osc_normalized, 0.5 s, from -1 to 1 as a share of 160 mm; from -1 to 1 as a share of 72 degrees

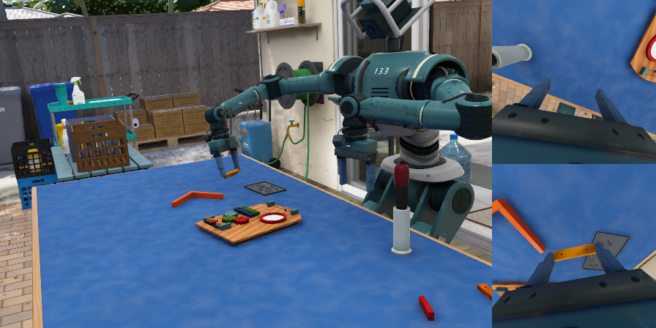R 473 -360 82, -12 20 -97, -85 -52 0, 76. L 331 221 141, 0 0 -100, 21 -98 0, 85. Base. Camera 1080 1294 520, -37 -90 -23, -92 39 -7

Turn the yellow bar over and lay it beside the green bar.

[0.064, 0.665, 0.001, -0.201, -0.208, 0.345, -0.20, 0.000, 0.000, 0.000, 0.000, 0.000, 0.000, -0.55, 0.000, 0.000, 0.000]
